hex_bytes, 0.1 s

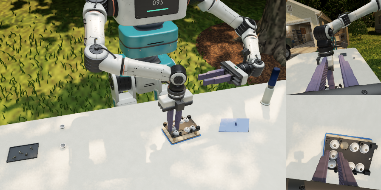R 128 781 822, 1 100 0, 93 -1 37, 21. L 244 596 901, -93 0 -36, -36 0 93, 30. Base. Camera 831, 0 60 80, 100 0 0

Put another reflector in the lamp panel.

800800800800800800DBE800800800800800800C4E800800800
